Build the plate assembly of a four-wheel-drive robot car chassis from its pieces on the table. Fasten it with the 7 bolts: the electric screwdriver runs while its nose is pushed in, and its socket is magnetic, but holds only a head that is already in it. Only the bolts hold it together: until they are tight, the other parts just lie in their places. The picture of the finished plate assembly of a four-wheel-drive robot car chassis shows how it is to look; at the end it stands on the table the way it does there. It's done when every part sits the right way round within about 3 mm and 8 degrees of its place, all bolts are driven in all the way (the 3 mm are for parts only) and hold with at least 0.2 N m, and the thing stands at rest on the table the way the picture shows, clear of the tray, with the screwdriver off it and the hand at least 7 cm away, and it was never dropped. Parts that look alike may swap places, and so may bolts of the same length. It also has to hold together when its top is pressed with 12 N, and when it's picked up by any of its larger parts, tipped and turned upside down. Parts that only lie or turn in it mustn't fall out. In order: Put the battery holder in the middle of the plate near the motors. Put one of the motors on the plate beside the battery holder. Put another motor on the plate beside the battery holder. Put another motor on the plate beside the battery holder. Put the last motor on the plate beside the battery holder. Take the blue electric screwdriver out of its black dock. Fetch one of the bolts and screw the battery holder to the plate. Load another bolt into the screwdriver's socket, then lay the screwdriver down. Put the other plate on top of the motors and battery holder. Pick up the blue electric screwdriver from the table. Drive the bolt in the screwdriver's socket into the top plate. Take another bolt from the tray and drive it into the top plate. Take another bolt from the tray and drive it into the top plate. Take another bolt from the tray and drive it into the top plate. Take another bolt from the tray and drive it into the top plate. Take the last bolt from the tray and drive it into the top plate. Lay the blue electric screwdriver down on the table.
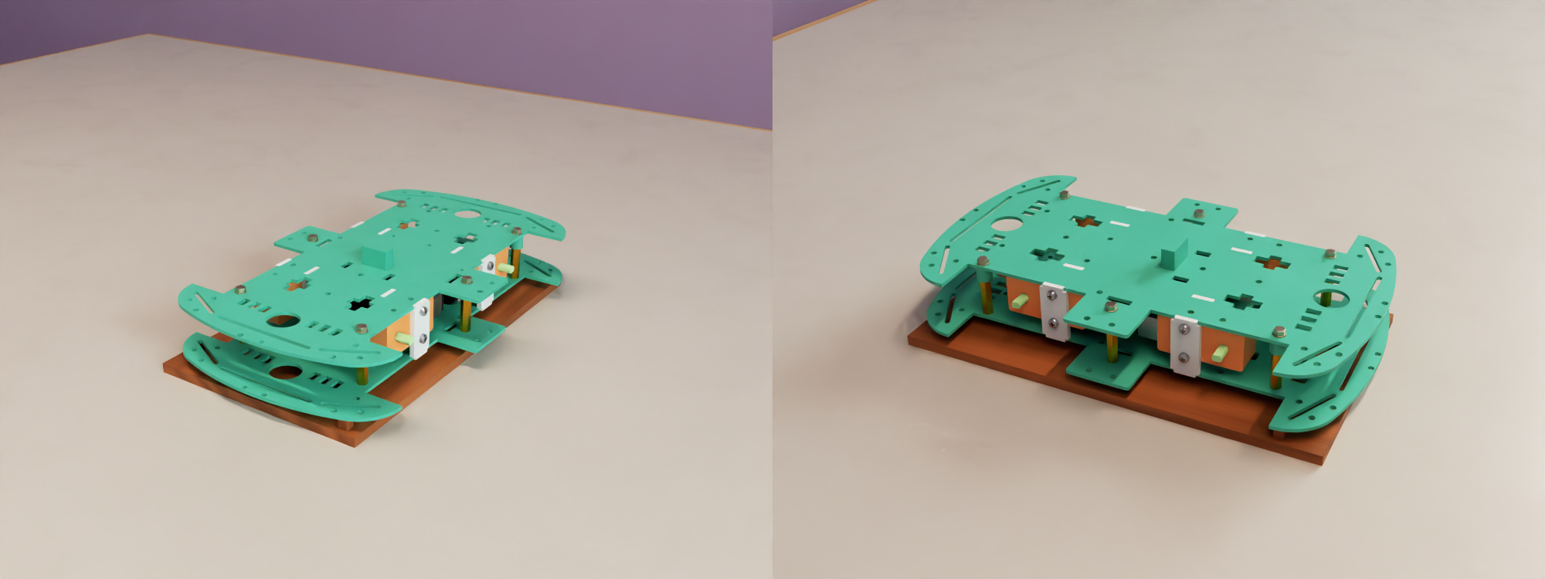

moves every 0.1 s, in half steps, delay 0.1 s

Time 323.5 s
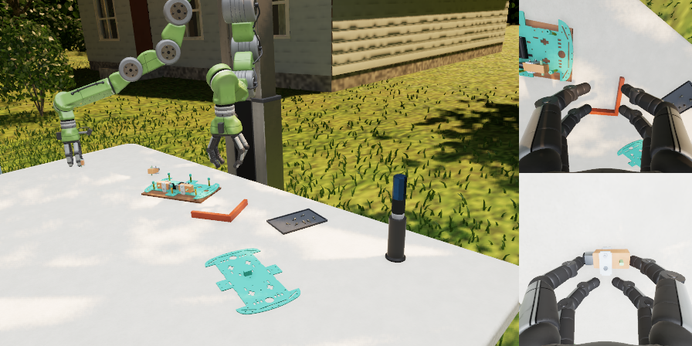C519 R296632692500600491530492405062t518463647i518540646m482516647r482484647e361540716 L471602572501600497596498471043t518530646i518470647m482471647r482529647e480552646

Rm500494499r500506499
Rm500494499r500506499
Rm500494500r500506500
Rr500505500
Rt500503499i500496500m500497498r500503498
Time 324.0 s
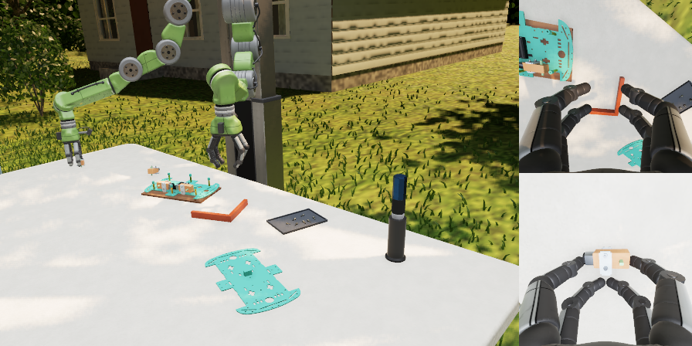C519 R296632692500600491530492405062t518463647i518540646m482508647r482493647e361540716 L471602571501600497596498471043t518530646i518470647m482471647r482529647e480552646

Rt500510498i500486499m500489494r500511494
Rt500516496i500477496m500482489r500518489
Rt500517496i500475495m500480488r500520488
Rt500518496i500475495m500479489r500521489
hold
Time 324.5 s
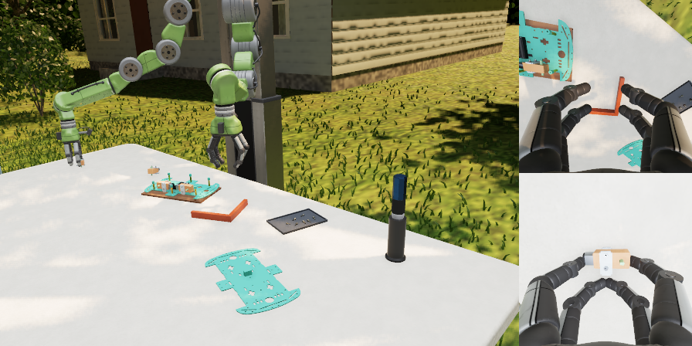C519 R296632692500600491530492405057t518465646i518538646m482505645r482495645e361540716 L471602571501600497596498471043t518530646i518470647m482471647r482529647e480552646

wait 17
Ri500474494
hold
hold
hold
hold
hold
hold
Rt500517497
hold
hold
hold
Rt500517496
hold
hold
hold
hold
hold
hold
hold
hold
hold
hold
hold
hold
R501488501 L493498507503502503500
R503474500 L481498515507506510500
R512460495500504500500 L460498528515510519500
R525452488499508499500 L443498544521516527500
R548454475500518497500 L429496553525520534500
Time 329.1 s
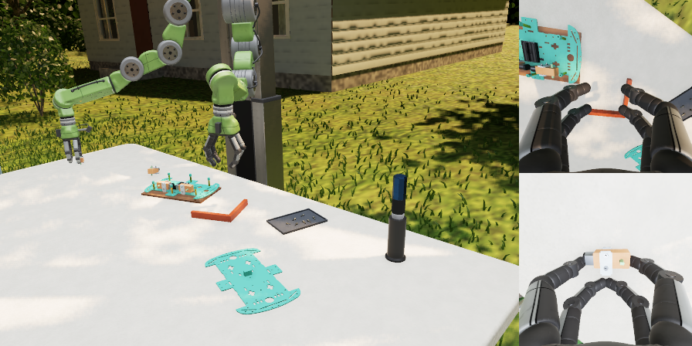C519 R296627691500600491529492405057t518465647i518538646m482505645r482495645e363539717 L466602574495600502594505467043t518530646i518470647m482471647r482529647e480551646

R568462462499526496500 L424496559526522538500
R584472450497532494500 L421498561528522540500
R590476445496534493500 L421502561529522538500
R595480444496536493500 L419500560531522540500e492498485
R596480448496536493500 L418498558528522542500
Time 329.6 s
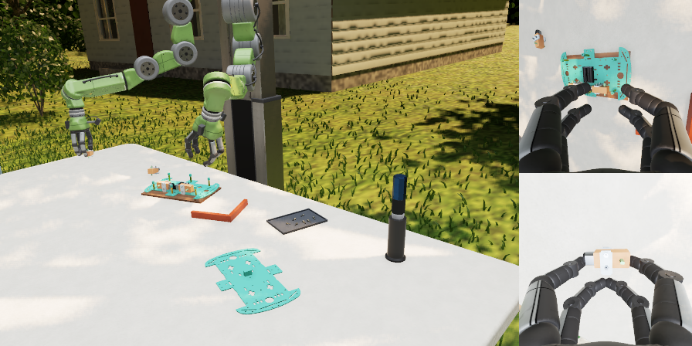C519 R313618681500599490506490401057t518465647i518538646m482505645r482495645e379539717 L445601589468591527580541456043t518530646i518470647m482471647r482529647e480546645

R597478449496536493500 L418498558526518544500
R597478449498536491500 L418498561525516545500
R594474449496538490500e553494508 L418498561522514548500
R590472448496536490500e549508512 L416500560520512549500
R592476446496536490500e546514512 L414500560520510549500e489524497
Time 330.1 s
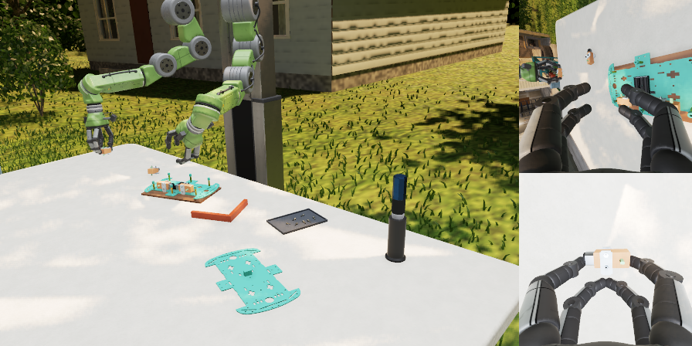C519 R337612667502599487474488404057t518465647i518538646m482505645r482495645e396537719 L423600605445566551550575457043t518530646i518470647m482471647r482529647e478548643

R595478446498536491500e540516512 L411498559519510548500
R596476445496536490500 L415498558518510546500e481516488
R596476448498536489500e529508511 L424500556518510543500
R593474445498536489500 L441496542515506535500e478508485
R596480445498536489500e520514507 L462500532512504525500
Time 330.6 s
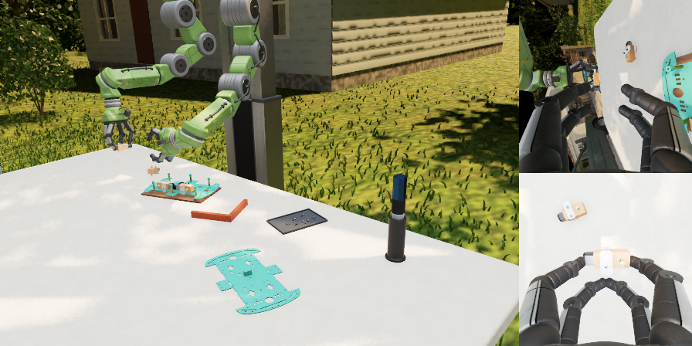C519 R360605653504599484444489418057t518465647i518538646m482505645r482495645e407539723 L400599620432531566511594468043t518530646i518470647m482471647r482529647e473554641

R592476446496536490500 L479496516e490496492
R589486455498534491500e513514505 L494502511503500506500
R570480461496526493500e507512499 Le497490497
R549492474499518493500 L503502503
R525488483
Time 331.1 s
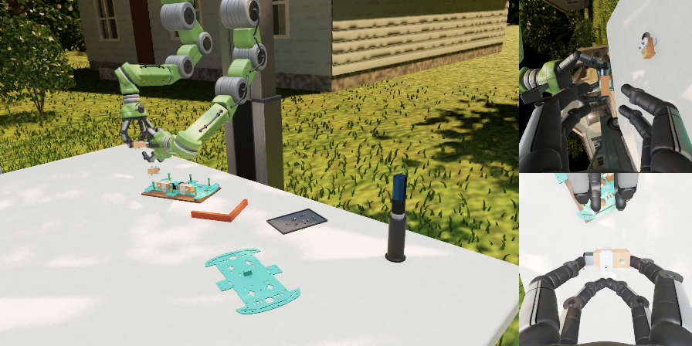C519 R381601640505598482422493438057t518465647i518538646m482505645r482495645e411541724 L395599624430519569500596474043t518530646i518470647m482471647r482529647e471556640

hold
R503498500499500499500
hold
hold
hold
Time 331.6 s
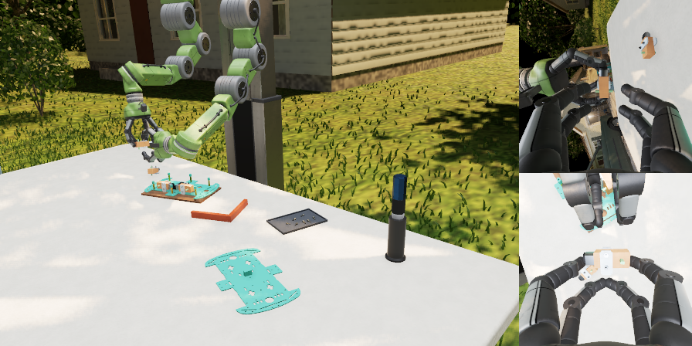C519 R385600638507598481420494441057t518465647i518538646m482505645r482495645e411541724 L395599624430519569500596473043t518530646i518470647m482471647r482529647e471555639

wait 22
L500500503
L494500508
L487500515501500499500
L479502524504500499500
L476502530506500497500
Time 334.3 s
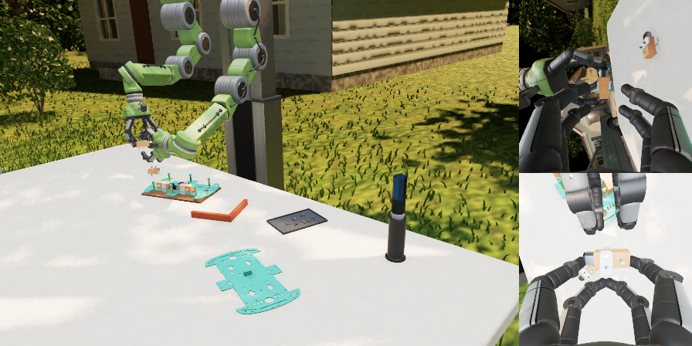C519 R385600638507598481420494441057t518465647i518538646m482505645r482495645e411541724 L393599625430519569500596474043t518530646i518470647m482471647r482529647e471555640

L479502527504500499500
L483500520503500500500
L491500511
hold
hold
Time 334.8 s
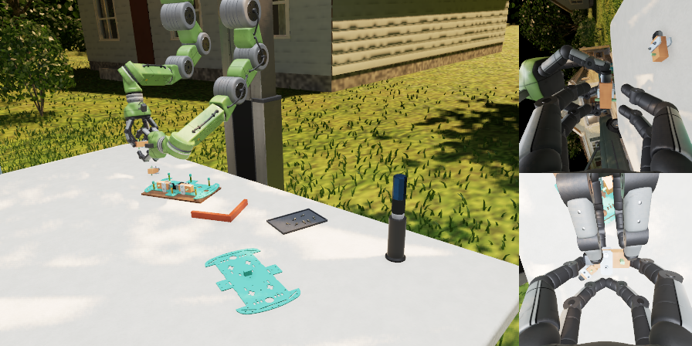C519 R385600638507598481420494441057t518465647i518538646m482505645r482495645e411541724 L388600631430517570501597477043t518530646i518470647m482471647r482529647e470556642

hold
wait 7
L498498504
L495498507
Rt500516497 L491500511500500497500
L491502514
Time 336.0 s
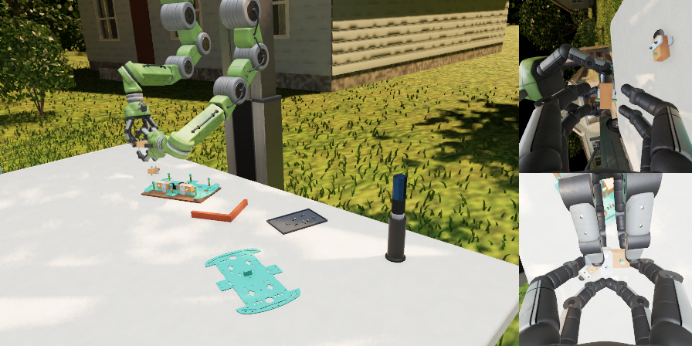C519 R385600638507598481420494441057t518465647i518538646m482505645r482495645e411541724 L387600631430517570501597477043t518530646i518470647m482471647r482529647e470556642

L492502512
L494502508
L497500506
hold
hold
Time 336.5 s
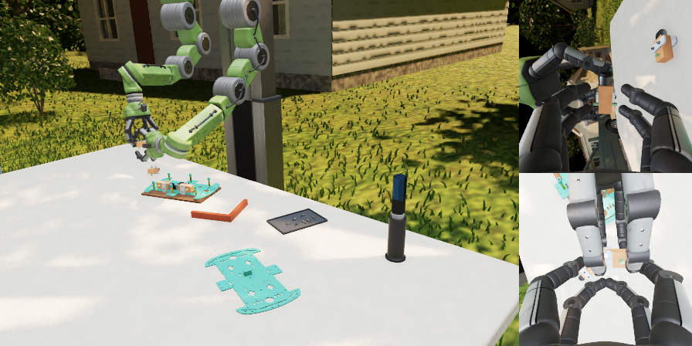C519 R385600638507598481420494441057t518465647i518538646m482505645r482495645e411541724 L386600633430518570502597477043t518530646i518470647m482471647r482529647e469556643

Lt500498500i500503500m500503500r500497500
Lt500496500i500505500m500505500r500495500
Lt500496500i500505500m500505500r500495500
Lt500496500i500505500m500505500r500495500
Lt500496500i500505500m500505500r500495500
Lt500496500i500505500m500505500r500495500
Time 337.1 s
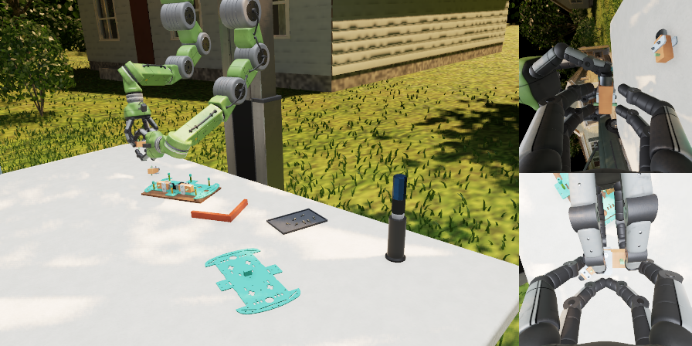C519 R385600638507598481420494441057t518465647i518538646m482505645r482495645e411541724 L386600633430518570502597477032t518524646i518476647m482477647r482523647e470556643

Lt500496500i500505500m500505500r500495500
Lt500496500i500505500m500505500r500495500
Lt500496500i500505500m500505500r500495500
Lt500499501i500501500m500505500r500495500
Lt500501500m500505500r500495500
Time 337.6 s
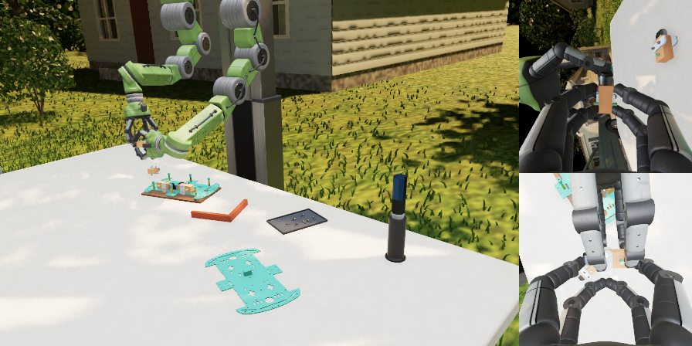C519 R385600638507598481420494441057t518465647i518537646m482505645r482495645e411541724 L386600633430518570502597477022t518519647i518481647m482483647r482517647e470556643

Lt500498499i500505498m500503499r500497499
Lt500493497i500512496m500509496r500491496
Lt500489496i500517493m500515493r500484493
Lt500488496i500519493m500517493r500482493
Lr500483493
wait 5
Rt500515497i500479495m500482491r500518491
Rt500506499i500491499m500492497r500508497
Rt500499500i500501500m500501500r500499500
Rt500499500
Rt500499500i500501500m500501499r500499499
Rt500498500i500502500m500502500r500498500
Rt500496500i500504500m500505500r500495500 Lm500515494
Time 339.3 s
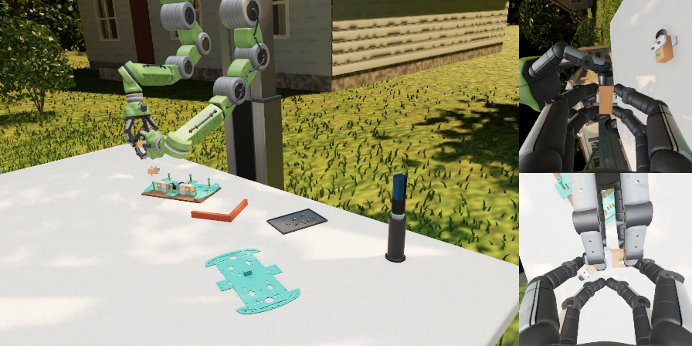C519 R385600638507598481420494441061t518462647i518540646m482508646r482493646e411541724 L386600633430518570502597477020t518518646i518483647m482486646r482515647e469556643

Rt500491499i500510500m500516500r500484500
Rt500487500i500514501m500527501r500473501
Rt500488500i500513500m500531501r500469501
Rt500494500i500506500m500524500r500476500
Rt500501500i500500499
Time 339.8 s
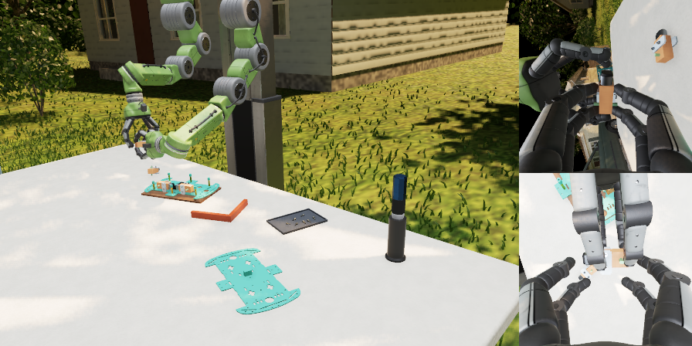C519 R385600638507598481420494441091t518447647i518554647m482537647r482463647e411541724 L386600633430518570502597477020t518518646i518483647m482486646r482515647e470556643

Rt500503500i500497500
Rt500504500i500496500m500502500
Rt500504500i500496500
Rt500504500i500496500 Li500519492
Ri500496500
Ri500496500
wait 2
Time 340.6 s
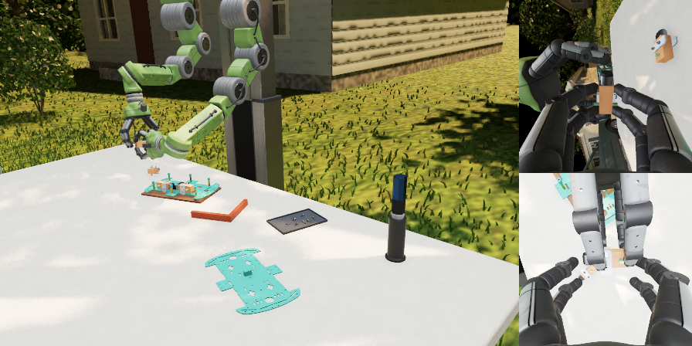C519 R385600638507598481420494441077t518454647i518547646m482546647r482455646e411541724 L386600633430518570502597477020t518518646i518483647m482486646r482515647e470556643

hold
hold
hold
hold
hold
hold
hold
hold
hold
hold
Lt500488496
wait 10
Lm500514495
hold
hold
hold
hold
hold
hold
hold
Lt500488495
hold
hold
Lr500484494
hold
hold
R500494503
R500482506e501506501
R498462510e501508504
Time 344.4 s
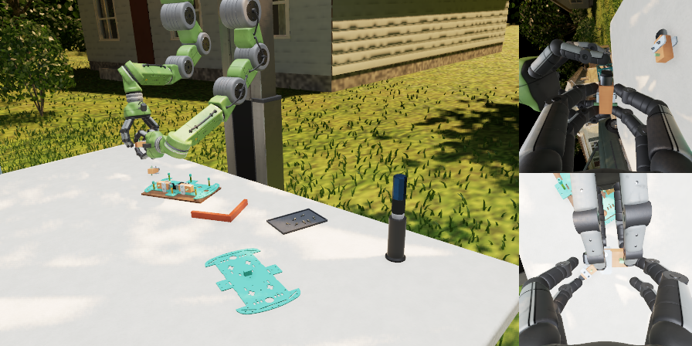C519 R384599638507598481420494441077t518454647i518546646m482546647r482455646e411541724 L386600633430518570502597477019t518518646i518483647m482485646r482515647e470556643

R496446517e501508504 Le500496500
R496442517e499502501
R498454513e497504497
R498472507
R498486504
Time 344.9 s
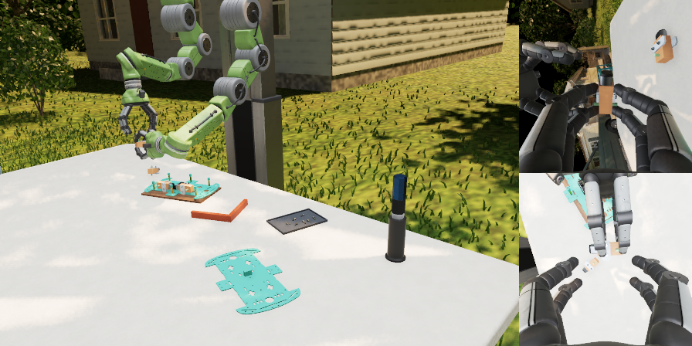C519 R384587641506598480420493441076t518454647i518546646m482546647r482455646e411543725 L386600633430518570502597477019t518518646i518483647m482485646r482515647e470557643

hold
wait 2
B500501500
B499509500
B497523500
B495536500
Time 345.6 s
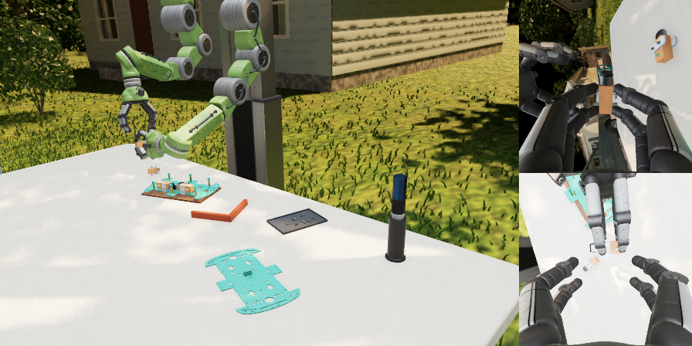C519 R384586641507598481420494441076t518454647i518546646m482546647r482455646e412542724 L386600633430518570502597477019t518518646i518483647m482485646r482515647e471557642

B494540500
B494535500
B496521500
hold
hold
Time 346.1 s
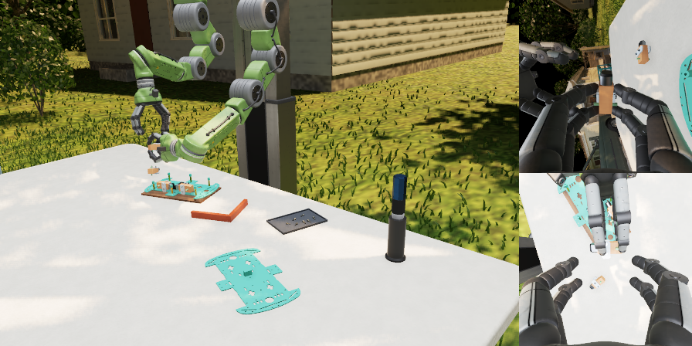C519 R400586629506598482420494441076t518454647i518546646m482546647r482455646e425542714 L402600621430516570501598478019t518518646i518483647m482485646r482515647e484557632

hold
hold
hold
hold
Li500520491
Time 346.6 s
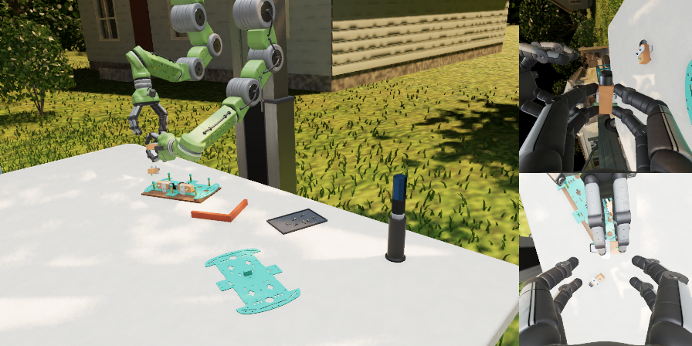C519 R396587632507598481420494441076t518454647i518546646m482546647r482455646e424542714 L398600623430518570502597477019t518518646i518483647m482485646r482515647e483557632

hold
hold
hold
hold
hold
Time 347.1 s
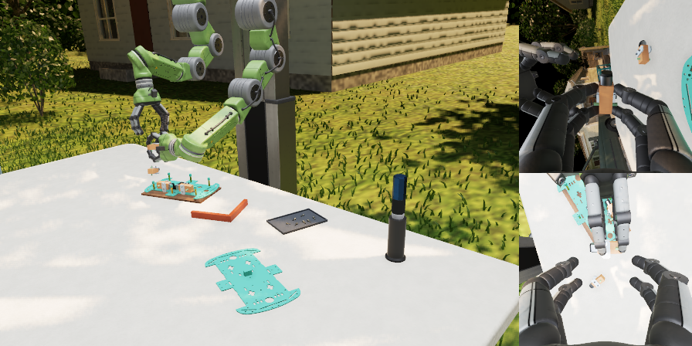C519 R397586631507598481420494441076t518454647i518546646m482546647r482455646e425542714 L399600622430518570502597477019t518518646i518483647m482486646r482515647e484557632

hold
hold
hold
hold
hold
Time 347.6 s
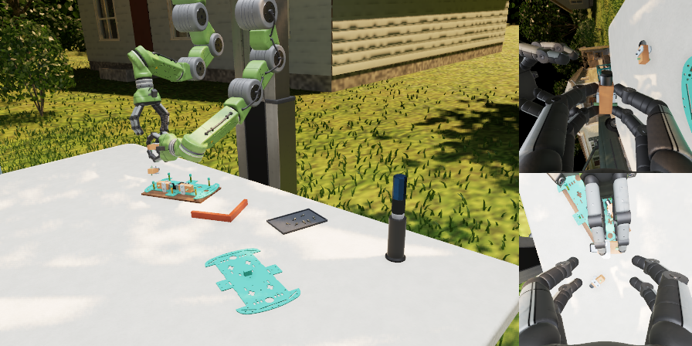C519 R397586631507598481420494441076t518454647i518546646m482546647r482455646e425542714 L400600622430517570502597477019t518518646i518483647m482486646r482515647e484557632

hold
hold
hold
hold
hold
hold
hold
hold
hold
hold
hold
Lm500513495
hold
hold
hold
hold
hold
hold
Lr500485494
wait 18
Li500521490
hold
hold
hold
hold
R501502504500498500500 L503500500500500497500
R501510510501492501500e501514504 L507500499502498490500
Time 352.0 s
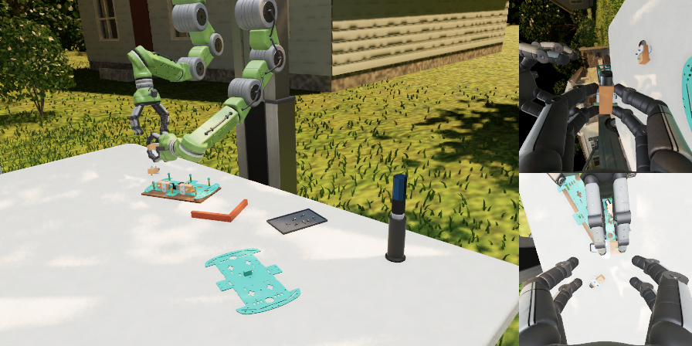C519 R397586631507598481420494441076t518454647i518546646m482546647r482455646e425542714 L399600622430518570502597477019t518518646i518483647m482486646r482515647e484557632

R498526521503482506500e504530507 L511502498504496478500
R497546538504470510500e508546517 L520504495505494458500e509482510
R498564551506458513500 L527506491507492442500
R497578559508450515500 L534508490507490434500
R494586562509448516500 L536512489509488430500
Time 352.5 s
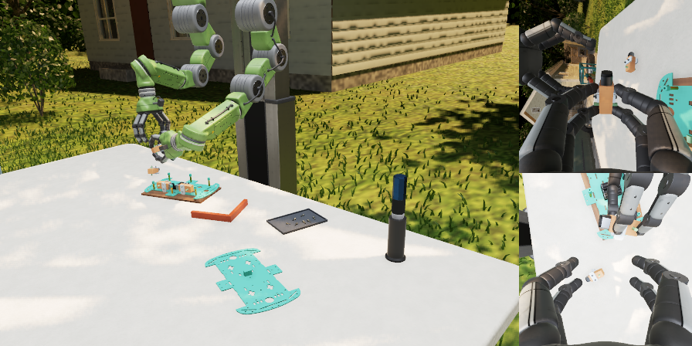C519 R397597639504599486437491423076t518454647i518546646m482546647r482455646e426550717 L404602621436537567535592483019t518518646i518483646m482486646r482515647e486554634

R493584558509448516500 L535510487508484428500
R495576551508452515500 L535512487506480430500i500520491
R497556538505464512500 L535512487502476431500
R500534527502478509500 L536512489499472431500e502482509
R502516514501490504500 L536510489496470433500e502498511
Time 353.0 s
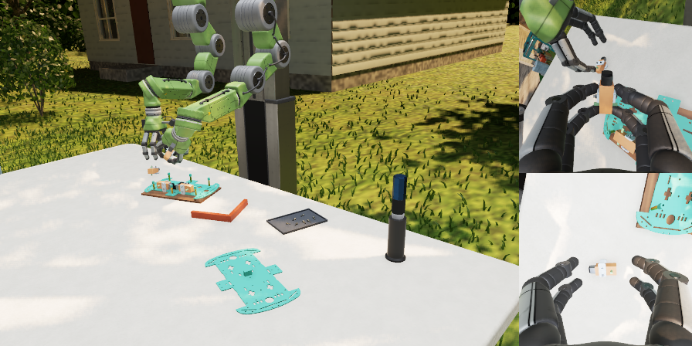C519 R395616652496600492473491404076t518454647i518546646m482546647r482454646e431558726 L414606617457567561584555499019t518518646i518483646m482486646r482515647e486547636

L536510489495466435500e501504510
L533512489490464436500e501504510
L532512487487460439500
L532514490484458441500t500487495e499502511
Re499492499 L533512492481456444500
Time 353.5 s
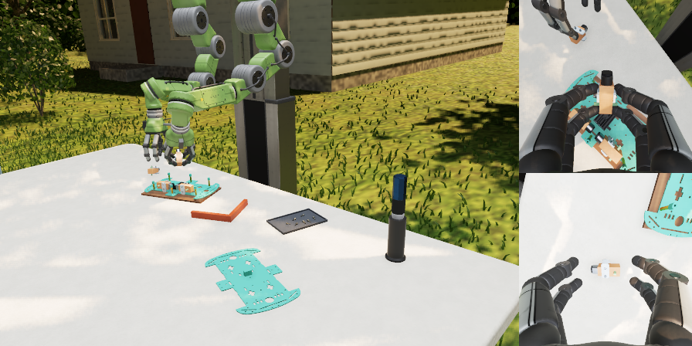C519 R396618654496600492476491403076t518454647i518546646m482546647r482454646e432560728 L423610613484588545596503528019t518518646i518483646m482486646r482515647e487546639

L533514492477454445500e499508511
Re500490500 L533512489473452449500
L534516490470450452500e502506511
L532510490467452457500e501504510
L533518492467454460500
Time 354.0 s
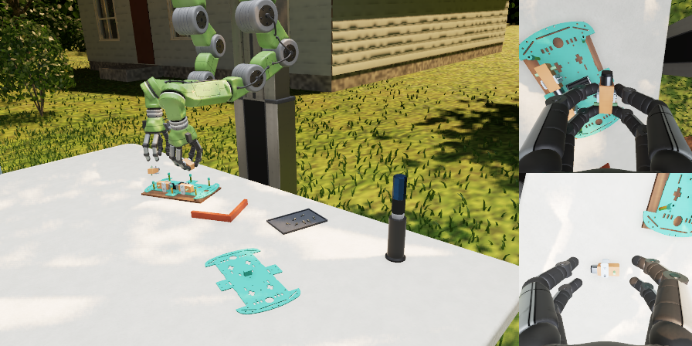C519 R396618653496600492475491403076t518454647i518546646m482546647r482454646e432559728 L432614610512596524570475567019t518518646i518483646m482486646r482515647e487546641

L527512491468458464500
L523508495476468473500
L516504497484478482500
hold
hold
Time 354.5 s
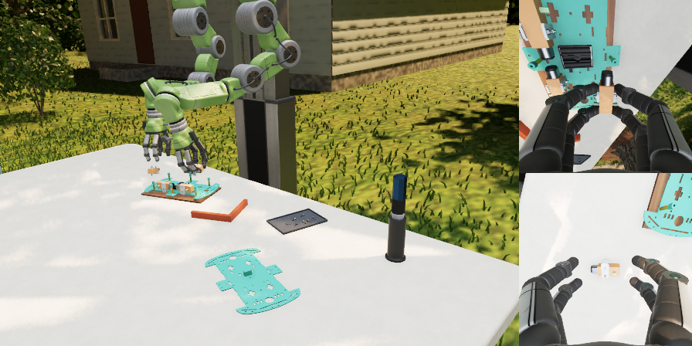C519 R396618653496600492475491403076t518454647i518546646m482546647r482454646e432560728 L438617608531594510541478589019t518518646i518483646m482486646r482515647e486546642

L501500501500500500500
hold
hold
L501498501
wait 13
L501502501500498500500
L503508500e500512500
